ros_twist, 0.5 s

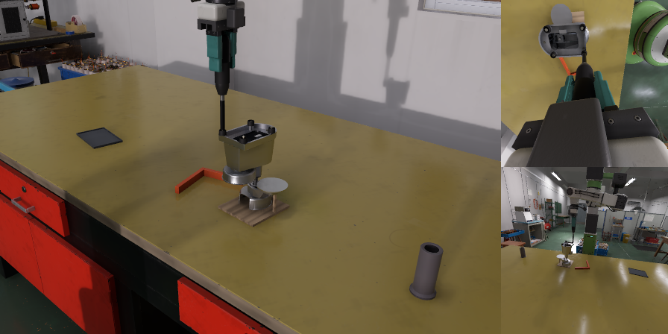R 579 -121 1115, 0 0 -100, -99 -11 -1, 33. Base. Camera -114 -842 1346, 67 61 -43, 68 -73 2

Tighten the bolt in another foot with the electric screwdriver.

twist: {linear: {x: 0.005, y: 0.002, z: 0.000}, angular: {x: 0.00, y: 0.01, z: 0.00}}
gripper: {position: 0.000}
cmd_vel: {linear: {x: 0.000, y: 0.000}, angular: {z: 0.000}}
